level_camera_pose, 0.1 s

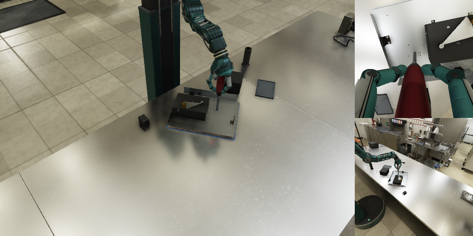R 190 773 995, 2 100 -1, -57 2 82, 28, tips 0 -22 152, 20 12 152, -19 11 152. Base. Camera 932, 0 69 72, 100 0 0
R547693499502600499443502582028t500500500i500500500m500500500 B500500500

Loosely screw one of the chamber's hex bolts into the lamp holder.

R547694499502600499443502582013t500525486i462491478m535490479
